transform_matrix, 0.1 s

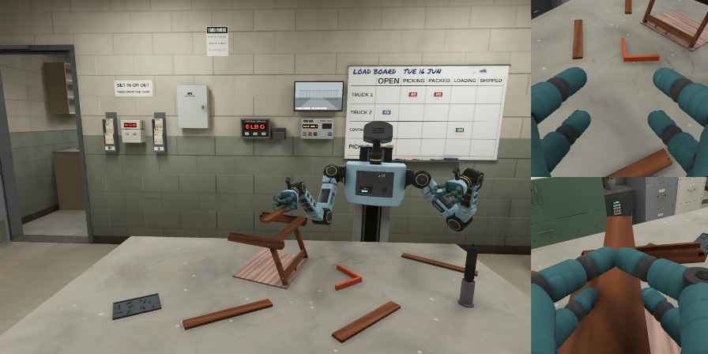R 687 -373 270, 99 -8 -13, -10 -99 -8, 0, tips 19 -8 127, 19 4 126, -19 23 131, -19 -24 131. L 442 272 300, 67 -66 -34, -70 -71 0, 46, tips 19 31 131, 19 -31 131, -19 -31 131, -19 31 131. Base. Camera 1928 -27 625, -93 -31 -18, -32 95 0
right matrix: 0.121 -0.095 0.988 0.687 -0.089 -0.992 -0.085 -0.373 0.989 -0.078 -0.128 0.270; gripper: 0.000; thumb: 0.019 -0.008 0.127; index: 0.019 0.004 0.126; middle: -0.019 0.023 0.131; ring: -0.019 -0.024 0.131
left matrix: 0.245 -0.701 0.670 0.442 -0.237 -0.713 -0.660 0.272 0.940 0.002 -0.341 0.300; gripper: 0.046; thumb: 0.019 0.031 0.131; index: 0.019 -0.031 0.131; middle: -0.019 -0.031 0.131; ring: -0.019 0.031 0.131
base: 0.000 0.000 0.000

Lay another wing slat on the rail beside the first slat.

right matrix: 0.153 -0.100 0.983 0.687 -0.236 -0.970 -0.062 -0.373 0.960 -0.223 -0.172 0.265; thumb: 0.019 -0.006 0.126; index: 0.019 0.000 0.124; middle: -0.019 0.001 0.123; ring: -0.019 -0.001 0.123
left matrix: 0.245 -0.701 0.670 0.442 -0.238 -0.713 -0.660 0.272 0.940 0.002 -0.341 0.300
